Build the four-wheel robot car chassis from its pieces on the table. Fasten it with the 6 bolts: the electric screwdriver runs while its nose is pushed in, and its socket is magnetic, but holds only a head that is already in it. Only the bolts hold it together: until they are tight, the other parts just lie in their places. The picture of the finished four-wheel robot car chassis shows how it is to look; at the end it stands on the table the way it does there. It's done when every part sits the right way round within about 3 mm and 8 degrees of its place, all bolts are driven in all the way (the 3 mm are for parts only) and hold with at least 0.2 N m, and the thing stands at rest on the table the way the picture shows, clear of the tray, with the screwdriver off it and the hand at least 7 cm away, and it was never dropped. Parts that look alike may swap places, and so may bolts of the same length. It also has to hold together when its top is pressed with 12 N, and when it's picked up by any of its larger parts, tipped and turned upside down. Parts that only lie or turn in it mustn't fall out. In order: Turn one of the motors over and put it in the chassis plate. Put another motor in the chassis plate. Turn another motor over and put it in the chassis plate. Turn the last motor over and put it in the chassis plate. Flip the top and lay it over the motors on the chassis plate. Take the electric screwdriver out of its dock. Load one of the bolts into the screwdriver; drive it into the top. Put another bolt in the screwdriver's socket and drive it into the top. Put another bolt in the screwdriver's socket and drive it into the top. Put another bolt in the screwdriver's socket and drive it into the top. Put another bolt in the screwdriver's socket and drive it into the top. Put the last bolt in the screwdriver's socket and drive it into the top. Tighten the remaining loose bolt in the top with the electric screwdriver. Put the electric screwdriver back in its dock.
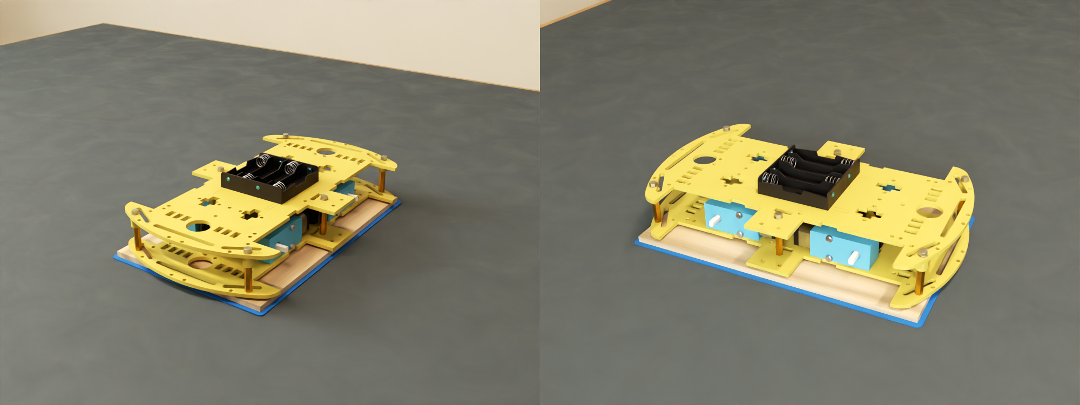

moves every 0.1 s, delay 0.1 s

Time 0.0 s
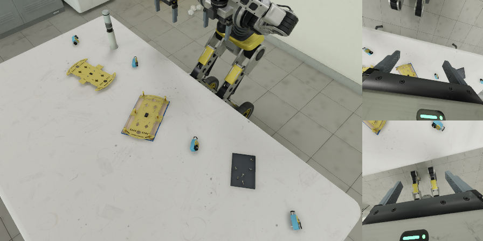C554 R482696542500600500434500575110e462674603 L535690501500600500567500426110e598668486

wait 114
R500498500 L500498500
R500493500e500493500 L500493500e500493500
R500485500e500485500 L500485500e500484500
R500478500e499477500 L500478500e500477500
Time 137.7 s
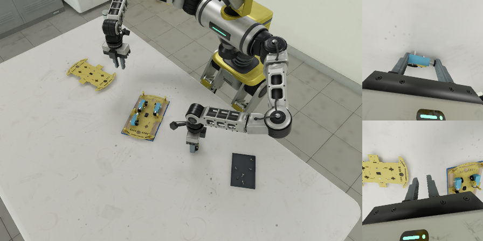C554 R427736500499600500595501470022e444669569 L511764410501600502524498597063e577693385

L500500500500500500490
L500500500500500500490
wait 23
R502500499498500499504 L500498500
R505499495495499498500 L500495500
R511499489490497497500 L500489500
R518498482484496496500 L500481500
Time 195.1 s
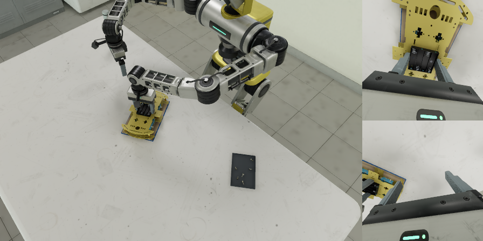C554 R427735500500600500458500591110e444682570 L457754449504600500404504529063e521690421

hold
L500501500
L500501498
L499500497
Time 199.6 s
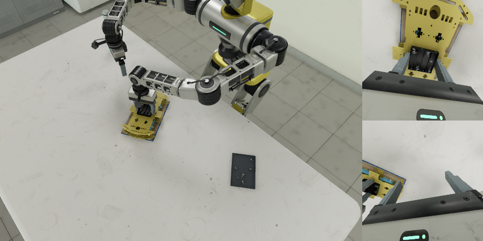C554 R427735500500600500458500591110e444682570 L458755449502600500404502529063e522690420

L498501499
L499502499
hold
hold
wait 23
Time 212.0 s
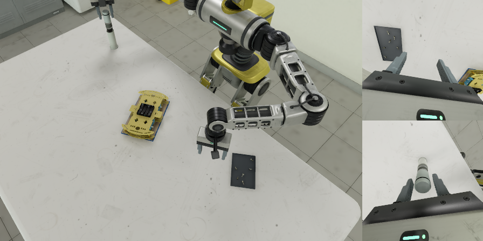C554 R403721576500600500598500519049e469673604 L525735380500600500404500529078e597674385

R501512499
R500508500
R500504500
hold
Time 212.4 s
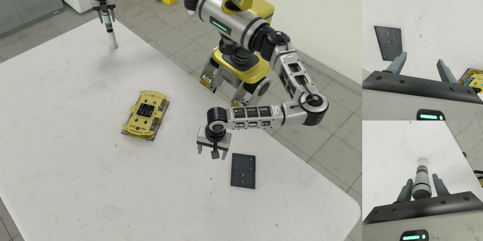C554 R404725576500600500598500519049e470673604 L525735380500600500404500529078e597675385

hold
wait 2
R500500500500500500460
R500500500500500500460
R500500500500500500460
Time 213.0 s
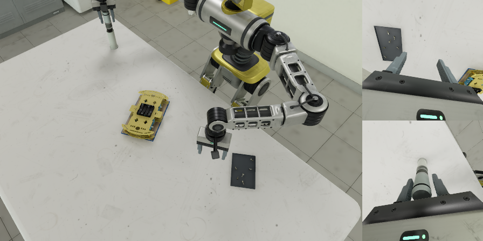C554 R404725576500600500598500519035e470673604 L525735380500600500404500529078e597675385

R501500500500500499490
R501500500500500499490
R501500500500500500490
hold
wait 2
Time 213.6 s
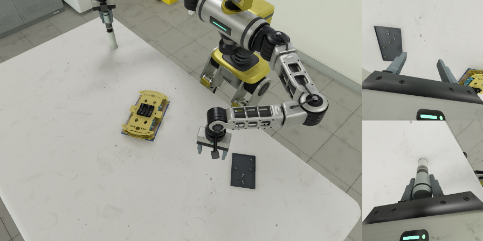C554 R404725576499600500598501519034e470673604 L525735380500600500404500529078e597675385

R500500500500500499500
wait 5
L501500500500500500503
R500498500 L504501500500504500500
R500495500 L509502500500508500496
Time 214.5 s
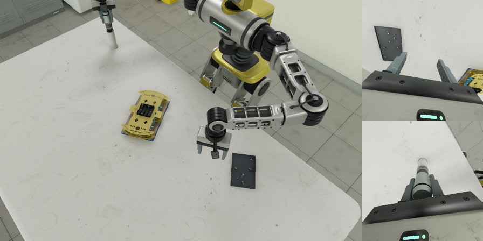C554 R404725576500600500598500519034e470673604 L526735380500600500404500529079e597675385

R500489501 L516504500500515500500
R501482500 L522506500500521500494
R502473500 L528506498501527500500
R502467500500500501500 L532506497501531500500
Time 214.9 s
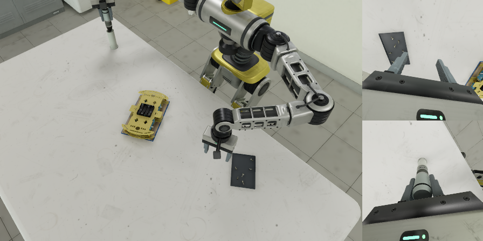C554 R404722576500600500598500519034e470673604 L532737380500600500413500549073e603675386

R505465501499500504500 L534507496500532500500
R508465504497500507500 L535508495500532500497
R513468508495500510500 L536507496500533500500
R517473509494500513500 L538507497500533500500
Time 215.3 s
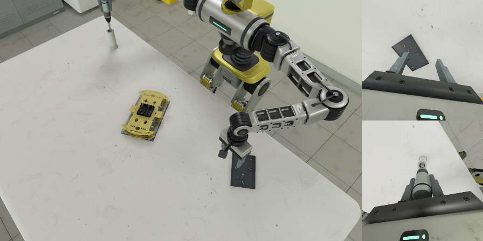C554 R406707577494600498598506519034e472673606 L546740378500600500444500583070e616676391

R518478508494500513500e533508518 L537508497500532500500
R517482506494500511500 L534509497500530500500
R514487501496499508500 L527510497500525500500
R513491494498498505500 L521511497500520500500
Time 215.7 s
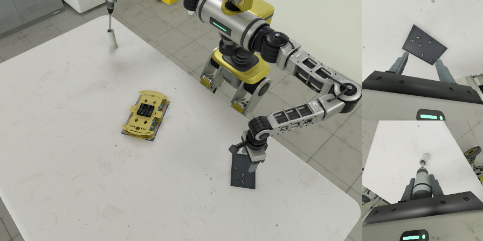C554 R413698580476597490595525518034e485675613 L561743377500600500488500599070e629676398

R514496483500496501500 L513511498500512499500
R517498474501494499500 L506508498500506500500
R522499465502492499500e494501497 L502504499
R526499459502491499500
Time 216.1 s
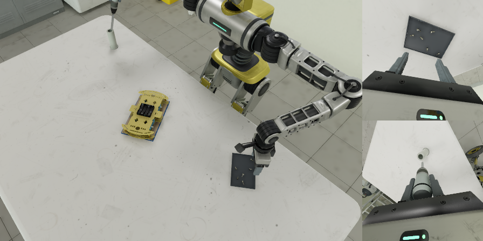C554 R419696573473596488593529523034e489676614 L567747375500600500508500600070e633676401

R528499457502491498500
R529499457502491498500
R530499456502490498500
R531498455503490498500
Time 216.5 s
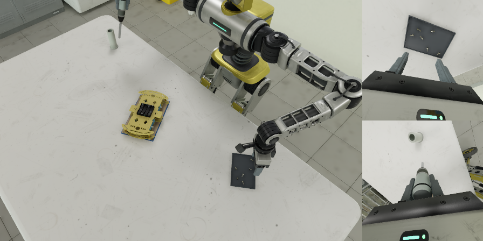C554 R432695553477597488589526538034e481675611 L568747375500600500509500600070e633676402

R530499455503490498500
R529500455502490498500
R527500455501490498500
R527501455502491498500e462492467
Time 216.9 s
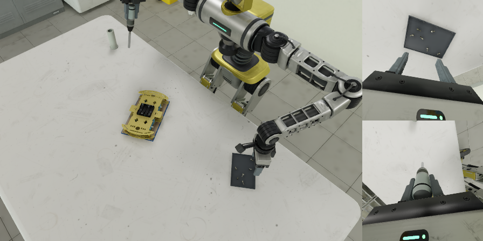C554 R445696533482598488583522552034e466673601 L568747375500600500509500600070e633676402

R528500456502491498500
R530499457502490498500e464489456
R529499457502490498500 Le500503500
R528499456502490499500e470488445
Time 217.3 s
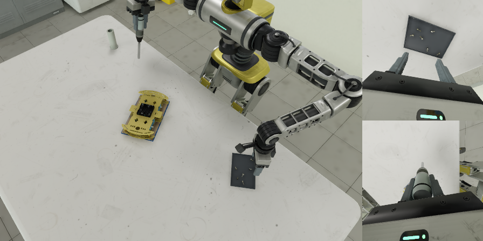C554 R455696517486598489576518562034e454670588 L568747375500600500509500600070e633674401

R528500456502490498500
R529499456502491498500
R530499457502491498500e488483442
R529497457502490499500e495478445
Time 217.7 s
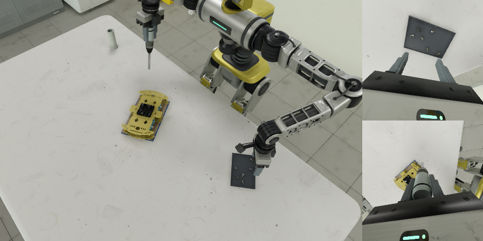C554 R467696497490599491567513573034e442665563 L568747375500600500509500600070e633674401

R529498456502490499500
R529500455502490498500
R529500455502491498500e508491444
R529498455501491498500
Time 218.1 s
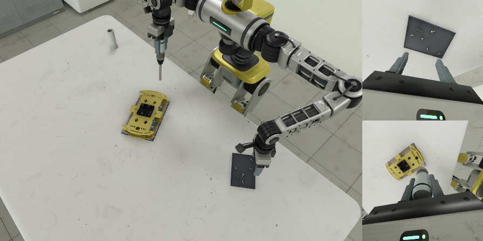C554 R479696478493600494556509582034e441658537 L568747375500600500509500600070e633675401

R529499454501490498500
R528500454502490498500
R526500454502490498500
R525499456501490499500
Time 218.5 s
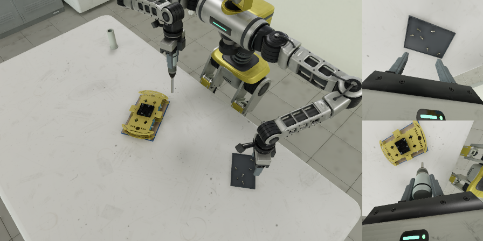C554 R491696458497600497544504590034e448656514 L568747375500600500509500600070e633675401

R523498461501492499500
R519497468501493499500
R513498478501494499500
R507499486500496499500
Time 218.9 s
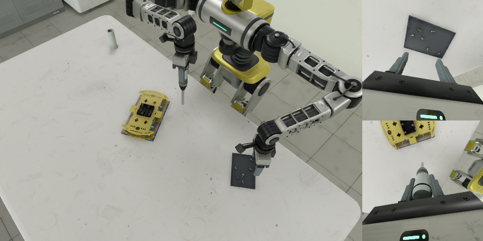C554 R501696441499600499533501595034e458655497 L568748375500600500509500600070e633675401

R503499493
hold
hold
hold
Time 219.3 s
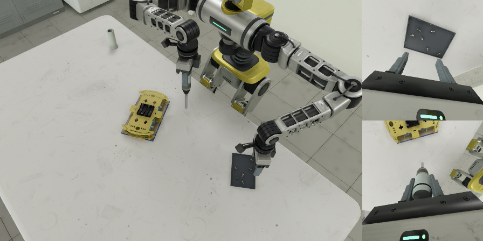C554 R503696438500600499529501596034e461656494 L568747375500600500509500600070e633675401

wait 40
L500500500500500500460
L501504502500498500460
L503510505500496500460
L504517507500494499479
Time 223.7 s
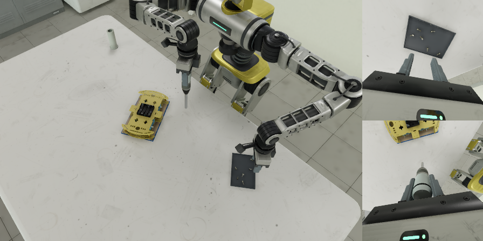C554 R503696438500600499529501596034e461656494 L568749376500600500507500600020e633675402

L504522508500492500500
L504522508500493500500
L505519507500494500500
L503512505
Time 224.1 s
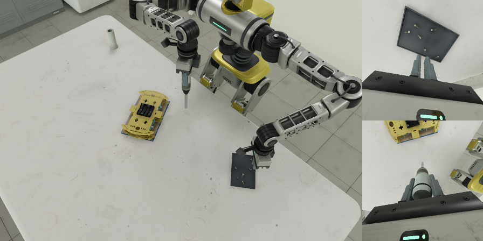C554 R503696438500600499529501596034e461656494 L570757379501600500498500600009e633675401

L501505502
hold
L500500500
hold
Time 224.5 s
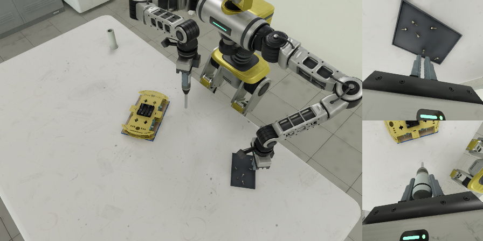C554 R503696438500600499529501596034e461656494 L570760380500600500495500600009e633675401

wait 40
L496503499500498500500
L490509498500497500500
L489512499500497500500
L492510500
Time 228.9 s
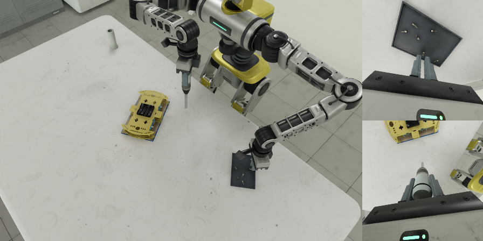C554 R503696438500600499529501596034e461656494 L568762380501600500492500600009e629677399

L496507500
L498506500
L499505500
hold
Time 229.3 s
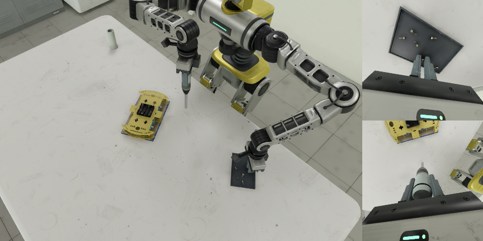C554 R503696438500600499529501596034e461656494 L566765380501600500491500600009e628677397

hold
L500500500500499500490
hold
hold
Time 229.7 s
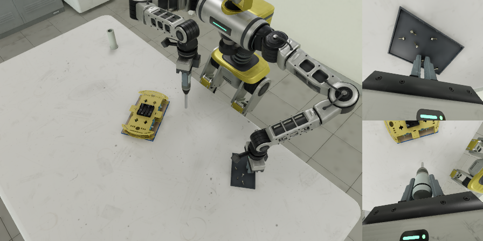C554 R503696438500600499529501596034e461656494 L566766380500600500490500600009e627677397

hold
hold
hold
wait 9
L500498500
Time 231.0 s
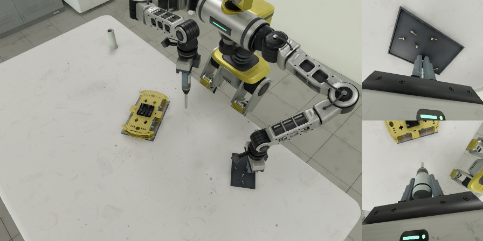C554 R503696438500600499529501596034e461656494 L566766380500600500490500600006e627677397

L499496500
L492496500
L486499501
L489501500
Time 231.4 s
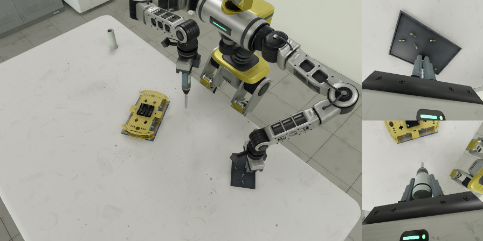C554 R503696438500600499529501596034e461656494 L563765380500600500490500600006e625678396

L496503499500500500514
L500502500500500500503
hold
hold
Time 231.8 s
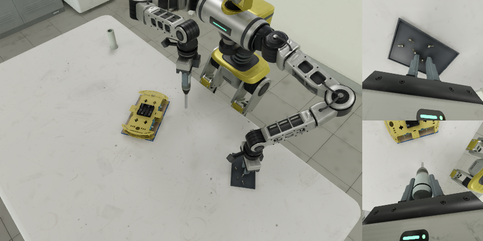C554 R503696438500600499529501596034e461656494 L562765380501600500490500600008e624678395

hold
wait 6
L500498500
L500494501
L504489501
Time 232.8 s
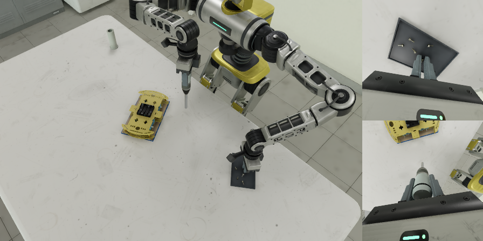C554 R503696438500600499529501596034e461656494 L562765380501600500490500600008e625678395

L511485501
L513487501
L508493500
hold
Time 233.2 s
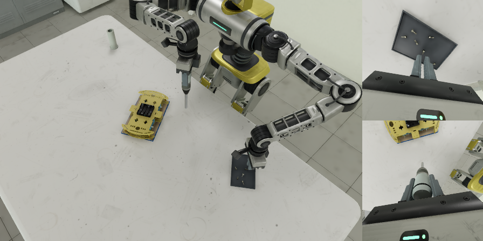C554 R503696438500600499529501596034e461656494 L566759380500600500490500600008e629676398

hold
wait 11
L500501500
L498508499
L497514499499501500500
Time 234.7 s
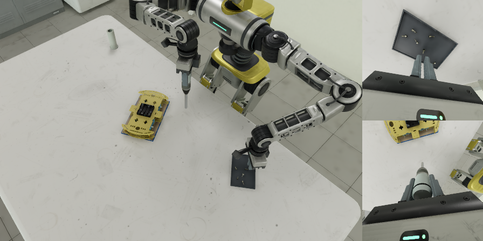C554 R503696438500600499529501596034e461656494 L566760380501600500490500600008e629677398

L497513500
L499509500
L500506500
L500505500
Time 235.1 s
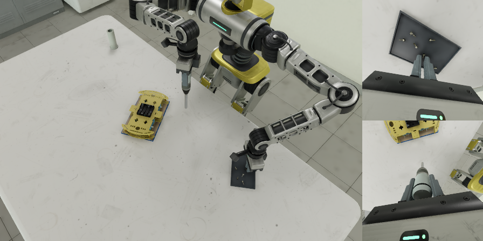C554 R503696438500600499529501596034e461656494 L565764380501600499491501600008e627677397

L500503500
hold
L500501500500500500497
hold
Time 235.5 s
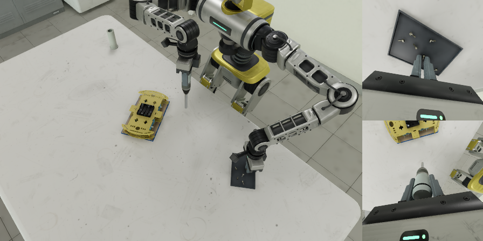C554 R503696438500600499529501596034e461656494 L565766380501600499491501600005e627678397

L500501500
hold
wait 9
L500499500
L500495500
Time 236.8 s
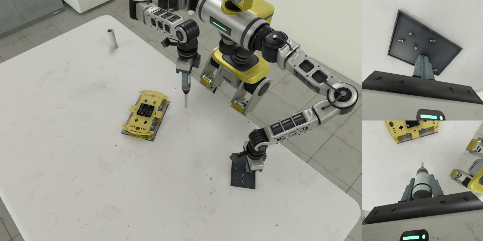C554 R503696438500600499529501596034e461656494 L565766380501600499491501600002e627678397

R499500500 L500489500
L500485500
L499481501501500501500
L496478503501501503500
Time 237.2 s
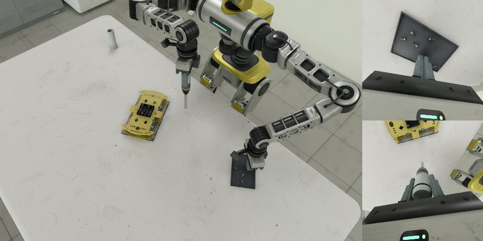C554 R503696438500600499529501596034e461656494 L565761380500600499491501600002e628677398

L488480509502503508500
L479484516503505513500
L468490525505507519500
L460494533506509524500
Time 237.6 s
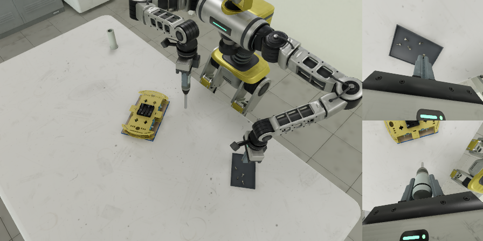C554 R503696438500600499529501596034e461656494 L558753385486599504497496600002e632675400

L456495538507511527500
L455493540508512529500
L456492541508511530500
L458491542508511530500
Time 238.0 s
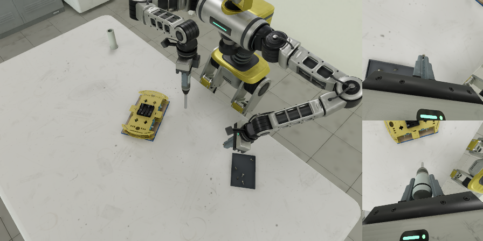C554 R503696438500600499529501596034e461656494 L540750402451585520517487598002e633675401

L464493536506510526500
L471495529505508521500
L475497525505507518500
L476497524504506517500
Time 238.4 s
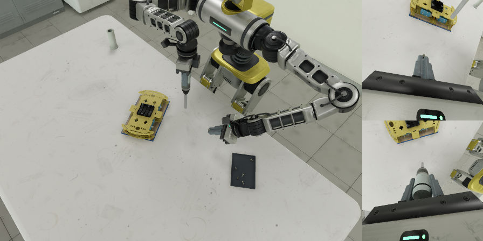C554 R503696438500600499529501596034e461656494 L526747416429560535535487593002e628678398

L475497524504506517500
L475496524504507517500
L474495523504507518500
L473494525505508521500e479533496
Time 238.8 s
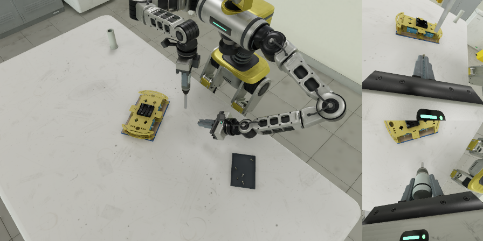C554 R503696438500600499529501596034e461656494 L515746427420539546546491588002e621685394

L472494526505508522500
L477494522504506518500
L484495517503504512500
L492497509502502507500
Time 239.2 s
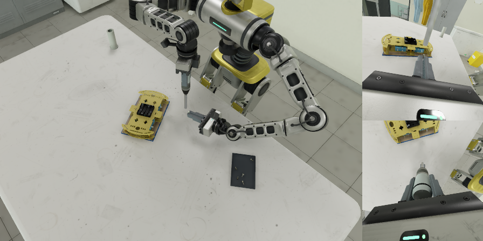C554 R503696438500600499529501596034e461656494 L505744437418513556557499582002e612700394

hold
hold
hold
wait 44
R502502501
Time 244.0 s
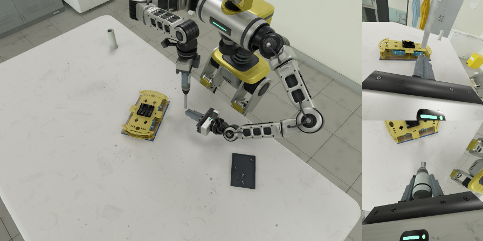C554 R503696438500600499529501596034e461656494 L504743438419509557558500582002e610703394

R506505502
R506507501
R503506501
R500506500
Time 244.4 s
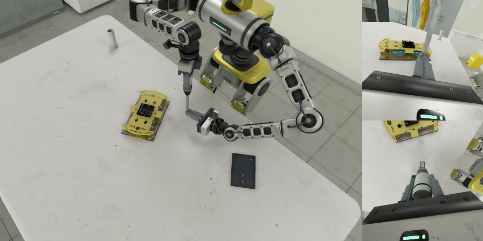C554 R505699438500600499529501596034e461657494 L504743438419509557558500582002e610703394

R500506500
R500507500
R500508500
R499506500
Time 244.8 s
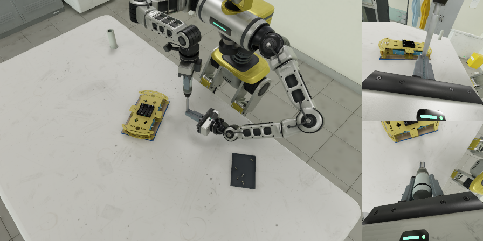C554 R505702438500600499529501596034e461658494 L504744438418509557557500582002e610703394

R499505500
hold
R500503500
hold
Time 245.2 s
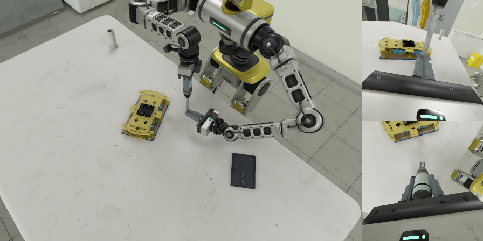C554 R505702438500600500529501596034e460659494 L504744438419510557557500582003e610703394

R501503500
hold
R500502501500500501500
R500500501
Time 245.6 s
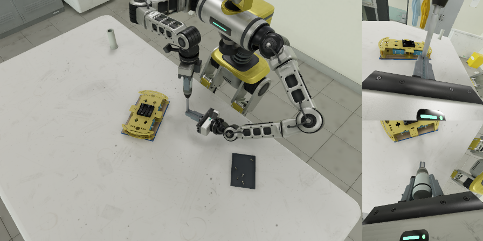C554 R505702438500600499529501596034e461659494 L504744438418510557557500582003e610703394

R500499500500500500500 L500500500500500500500
hold
hold
hold
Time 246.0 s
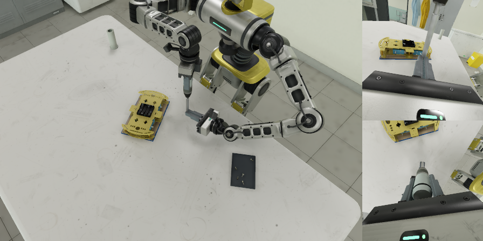C554 R505702438500600500529501596034e461658494 L504744438419510557558500582002e610703394

hold
hold
R500501500 L500499500500500500507
hold
R499501500
